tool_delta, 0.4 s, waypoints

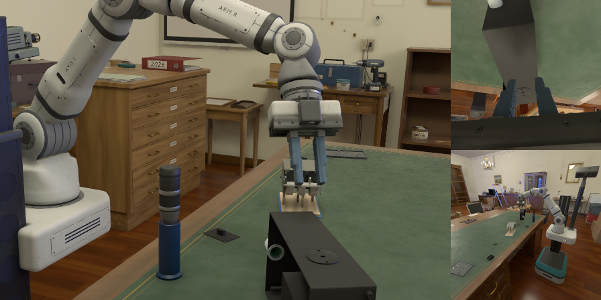R 139 242 832, 8 87 -49, 99 -2 11, 24. Base. Camera 461, 1 24 97, 100 -3 0

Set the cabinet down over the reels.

R459497519501499497543
